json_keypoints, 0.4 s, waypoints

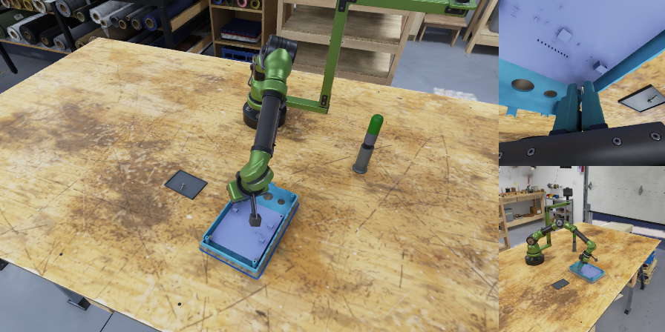R 440 83 811, -32 -32 -89, 68 -74 2, 8. Camera 924 304 1481, -65 -26 -72, -36 93 -2
{"arm": {"points": [478.5, 122.1, 917.7, 430.5, 93.8, 810.5, 449.7, 72.9, 811.1]}}

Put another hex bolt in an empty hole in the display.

{"arm": {"points": [477.1, 121.2, 916.1, 430.1, 92.0, 808.8, 447.7, 72.9, 809.5]}}
